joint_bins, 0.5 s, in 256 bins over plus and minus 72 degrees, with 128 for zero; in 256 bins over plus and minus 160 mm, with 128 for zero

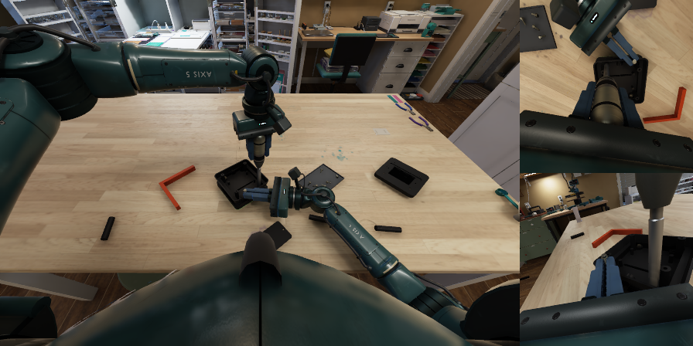R joints 13 20 -33 96 -79 48 -77, 425 35 827, 18 98 -11, 98 -18 0, 3. L joints 102 12 -101 83 -78 83 -91, 477 4 941, 0 0 -100, -34 94 0, 33. Torso joints 346. Base. Head 0 48. Camera 106 0 1272, 67 0 -74, 0 -100 0

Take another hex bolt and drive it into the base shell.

128 128 128 128 128 128 128 13 128 128 128 128 128 128 128 0 128 128 128 128 128 128
